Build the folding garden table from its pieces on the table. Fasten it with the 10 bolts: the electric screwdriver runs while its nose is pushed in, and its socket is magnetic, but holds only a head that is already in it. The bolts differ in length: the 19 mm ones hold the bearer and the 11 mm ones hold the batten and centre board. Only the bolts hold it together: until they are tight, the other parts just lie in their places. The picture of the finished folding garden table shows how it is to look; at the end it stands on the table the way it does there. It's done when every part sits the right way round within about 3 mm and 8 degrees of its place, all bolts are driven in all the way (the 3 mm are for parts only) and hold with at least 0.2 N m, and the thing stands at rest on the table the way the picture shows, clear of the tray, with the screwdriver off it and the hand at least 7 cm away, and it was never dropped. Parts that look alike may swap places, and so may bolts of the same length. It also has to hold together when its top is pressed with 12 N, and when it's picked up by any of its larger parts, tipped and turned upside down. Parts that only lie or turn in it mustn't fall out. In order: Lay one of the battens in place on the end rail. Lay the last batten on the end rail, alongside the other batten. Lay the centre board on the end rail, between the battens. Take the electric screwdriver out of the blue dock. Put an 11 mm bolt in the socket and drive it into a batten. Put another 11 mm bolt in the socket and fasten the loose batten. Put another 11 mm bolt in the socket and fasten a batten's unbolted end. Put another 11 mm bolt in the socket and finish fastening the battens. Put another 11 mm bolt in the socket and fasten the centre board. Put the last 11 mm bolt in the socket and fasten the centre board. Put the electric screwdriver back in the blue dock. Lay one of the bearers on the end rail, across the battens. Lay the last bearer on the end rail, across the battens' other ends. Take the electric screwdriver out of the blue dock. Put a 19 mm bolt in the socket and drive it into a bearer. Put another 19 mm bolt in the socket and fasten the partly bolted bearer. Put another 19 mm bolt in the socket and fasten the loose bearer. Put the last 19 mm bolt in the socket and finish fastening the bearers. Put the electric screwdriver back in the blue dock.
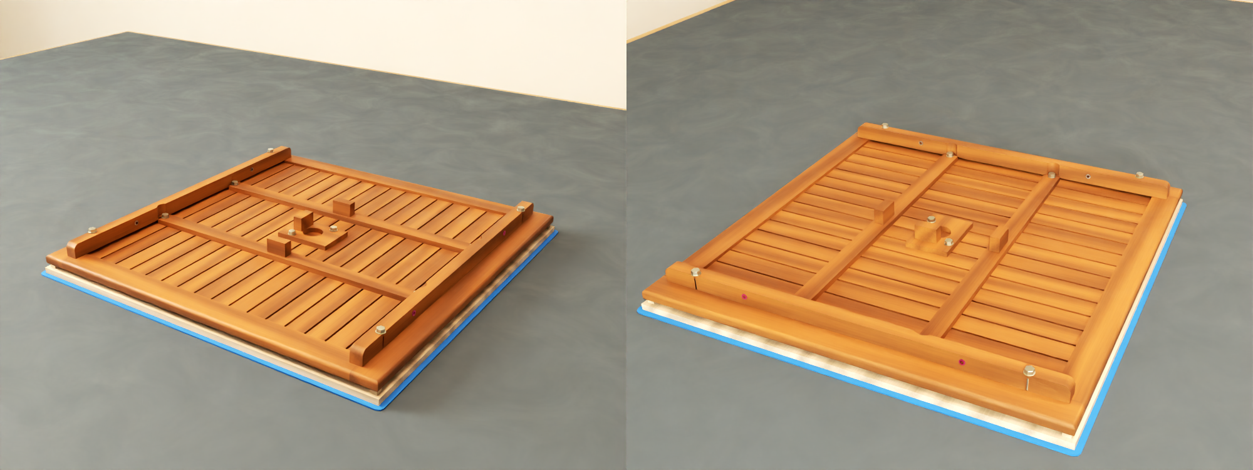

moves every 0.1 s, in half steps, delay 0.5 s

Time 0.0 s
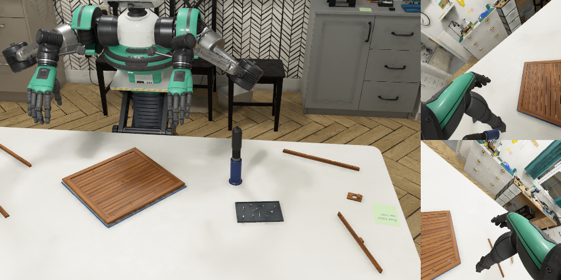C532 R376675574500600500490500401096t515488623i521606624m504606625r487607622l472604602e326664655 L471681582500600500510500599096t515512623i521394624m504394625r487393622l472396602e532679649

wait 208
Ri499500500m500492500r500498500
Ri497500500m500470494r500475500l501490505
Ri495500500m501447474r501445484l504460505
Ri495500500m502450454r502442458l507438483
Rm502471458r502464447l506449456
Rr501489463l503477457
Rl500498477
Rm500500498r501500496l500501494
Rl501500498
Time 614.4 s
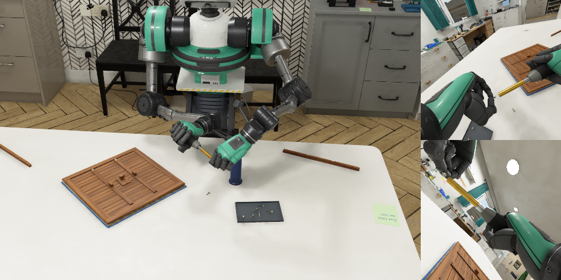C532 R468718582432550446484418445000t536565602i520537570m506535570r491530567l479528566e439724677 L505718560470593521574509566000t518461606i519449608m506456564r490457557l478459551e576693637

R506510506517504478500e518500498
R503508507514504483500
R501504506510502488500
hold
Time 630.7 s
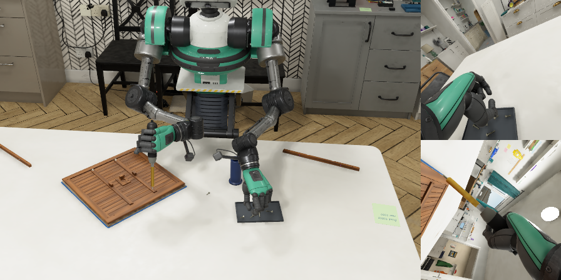C532 R436704571401505510490484402000t536565602i520537569m506535570r491530567l479528566e433707655 L530743531495597478460518590002t518466607i519440608m506457574r490460566l479461560e561704641

R500528500t498505497 L501524503
R501522503m499508487 L499516502
R501512503 L501508503
R502504501
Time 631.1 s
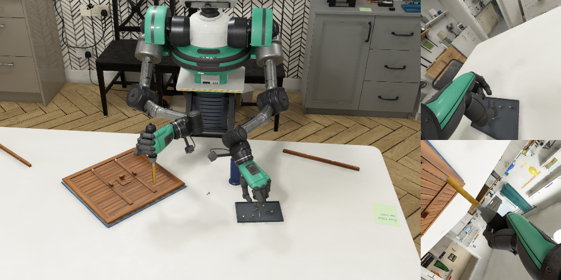C532 R436704569401504510490512401000t535565602i520537569m506535570r491530567l479528566e434706653 L532741538505599489440512579002t518466607i519440608m506457574r490460566l479461560e556702639

hold
hold
R499498502
Rt499504497
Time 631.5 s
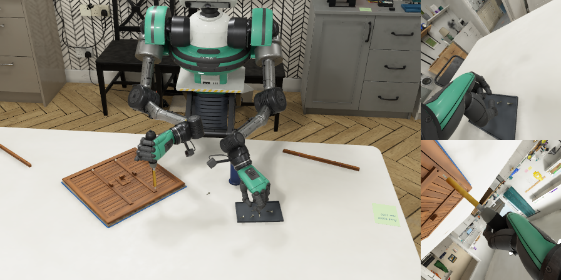C532 R435709569401504510490516402000t535565602i520537569m505535570r491530567l479528566e435706653 L532745539507599492438511578002t518466607i519440608m506457574r490460566l479461560e554702639

hold
hold
hold
Rm500508486
Rl498512482
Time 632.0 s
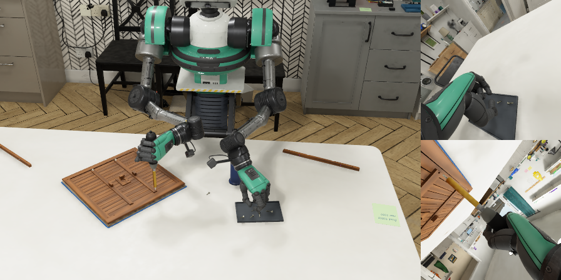C532 R436710569401504510490516402000t535565602i520537569m505535570r491530567l479528566e435707653 L532745539507599492438511578002t518466607i519440608m506457574r490460566l479461560e554702639

hold
hold
Ri500506485
Rl499513482
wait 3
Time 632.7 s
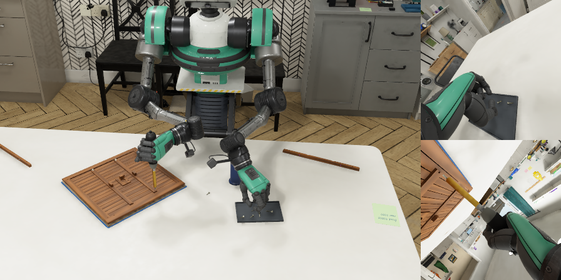C532 R435710569401504510490516402000t536565601i520537569m505535570r491530567l479528566e435707653 L532745539507599492438511578002t518466607i519440608m506457574r490460566l479461560e554702639

hold
hold
Rt498504498
Rm501508487
hold
Ri499506486
hold
Rl498512481
Rm500508487
Ri500506486
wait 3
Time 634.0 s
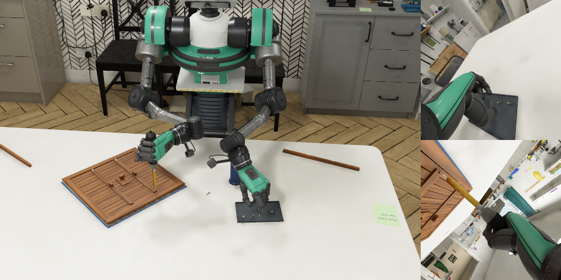C532 R435710569401504510490516402000t535565602i520537569m506535570r491530567l479528566e435707653 L532745539507599492438511578002t518466607i519440608m506457574r490460566l479461560e554702639

hold
Rm499508487
Rt498505498
hold
Rl499513481
hold
hold
Rt498505496
hold
hold
Rm500508486
Rt499505497
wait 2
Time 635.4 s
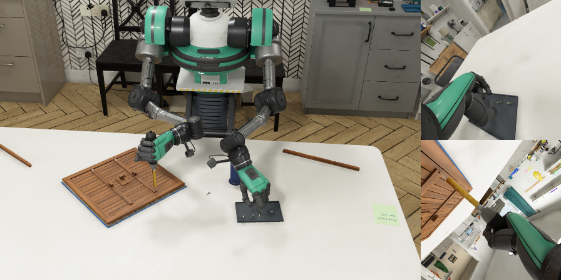C532 R435710569401504510490516402000t535565603i520537569m505535570r491530567l479528566e435707653 L532745539507599492438511578002t518466607i519440608m506457574r490460566l479461560e554702639

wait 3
Rm501508487
Rt498505498
Ri501506486
hold
Rt498505497
Rm500508487
hold
hold
L500500500
Rt498505496i500506486m499508487 L500504500
R499500502 L500510500500502500500
R500502500 L502518501500504500500
R500504500 L502524501500506500500
R500504500l498512482 L502528501500506500500
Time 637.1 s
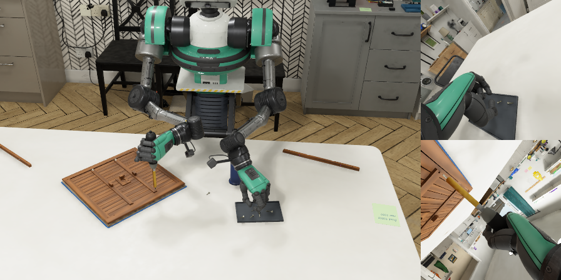C532 R435710569401504510490516402000t536565602i520537569m506535570r491530567l479528566e435707653 L532745539507599492438511578002t518466607i519440608m506457574r490460566l479461560e554702639

L500526500499506502500
R500502500 L499522502
L501518503500504500500
L501514503
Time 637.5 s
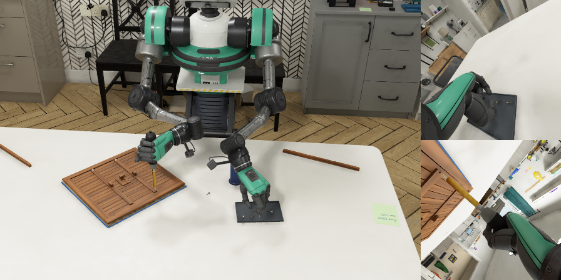C532 R435710569401504510490516402000t536565601i520537569m505535570r491530567l479528566e435707654 L532747539507599492439511579002t518466607i519440608m506457574r490460566l479461560e554702639

R499498502i500507487l499513482 L502510501
R499500502t498505498m500508486 L500506500
L500506500
R500502500 L500506500
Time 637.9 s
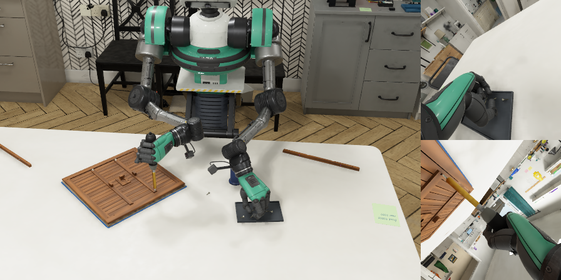C532 R435711569401504510490516402000t536566601i520537569m505535570r491530567l479528566e435707654 L532753539506599491442511581002t518466607i519440608m506457574r490460566l479461560e554704640

hold
R501502498 L502506501
Li499500500
hold
